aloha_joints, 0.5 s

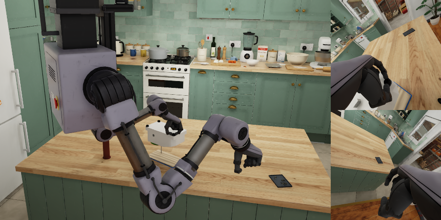R joints 13 16 120 23 -95 -3, 500 -300 313, 0 0 -100, 97 26 0, 17, tips 15 24 108, 23 69 110, 5 44 74, -11 40 66, -27 37 59. L joints 14 9 96 11 -73 -4, 555 313 199, 0 0 -100, -100 9 0, 5, tips 15 -31 108, 22 -57 110, 5 -44 68, -12 -41 61, -27 -39 55. Torso joints 581. Base. Camera -233 -1058 901, 44 83 -33, 88 -47 1
[0.236, 0.154, 1.683, 0.200, -1.272, -0.067, 0.05, 0.015, -0.031, 0.108, 0.022, -0.057, 0.110, 0.005, -0.044, 0.068, -0.012, -0.041, 0.061, -0.027, -0.039, 0.055, 0.220, 0.271, 2.101, 0.407, -1.650, -0.059, 0.18, 0.015, 0.024, 0.108, 0.023, 0.069, 0.110, 0.005, 0.044, 0.074, -0.011, 0.040, 0.066, -0.027, 0.037, 0.059, 0.581, 0.000, 0.000, 0.000]

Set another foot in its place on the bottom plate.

[0.237, 0.153, 1.669, 0.200, -1.260, -0.070, 0.00, 0.016, -0.034, 0.108, 0.022, -0.055, 0.108, 0.005, -0.044, 0.069, -0.011, -0.041, 0.061, -0.027, -0.039, 0.055, 0.220, 0.272, 2.101, 0.408, -1.649, -0.060, 0.18, 0.015, 0.024, 0.108, 0.023, 0.068, 0.110, 0.005, 0.044, 0.074, -0.011, 0.040, 0.065, -0.027, 0.037, 0.059, 0.581, 0.000, 0.000, 0.000]
